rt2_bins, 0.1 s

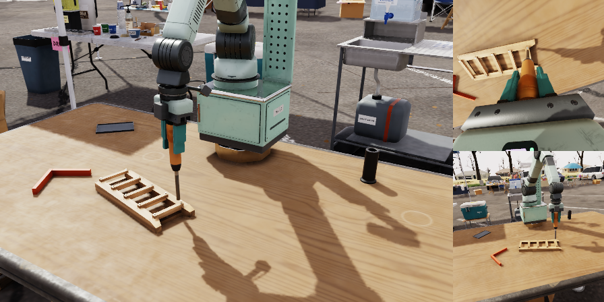R 460 58 201, 6 -1 -100, 27 96 1, 34. Camera 1232 675 616, -78 -47 -40, -52 86 0

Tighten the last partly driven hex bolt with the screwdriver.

0 126 128 127 128 128 128 255
